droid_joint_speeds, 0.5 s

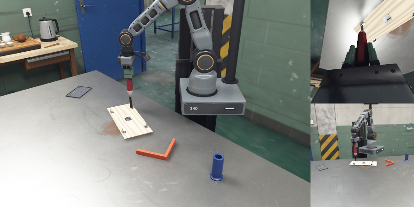R joints 91 10 121 -1 49 3, 53 -370 964, -1 0 -100, 100 -6 -1, 28. Torso joints 480. Base. Camera 1337 -185 1477, -88 -4 -47, -3 100 -2

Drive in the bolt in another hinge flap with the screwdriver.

[0.00, -0.01, 0.02, 0.00, -0.01, 0.00, 1.00, 0.000, 0.000, 0.000, 0.000]
